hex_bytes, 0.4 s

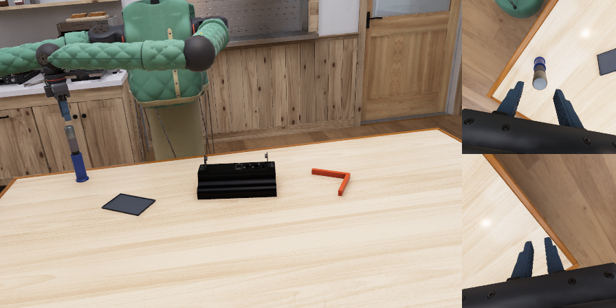R -880 454 1137, 0 100 0, -95 0 31, 20. L -621 377 1331, 0 100 1, 52 1 -85, 52. Base. Camera 635, -3 39 92, 100 8 0

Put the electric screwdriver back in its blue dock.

done
